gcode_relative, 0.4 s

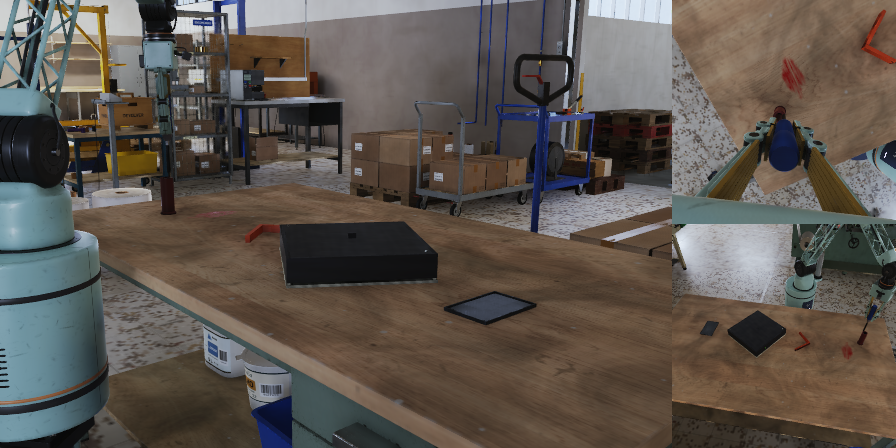R 754 9 270, 0 -2 -100, -96 -27 1, 31. Base. Camera -1141 -808 419, 96 15 -22, 16 -99 0

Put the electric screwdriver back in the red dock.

G91 G1 X5.8 Y8.0 Z0.2 A0.0 B0.0 C0.0 S0.0
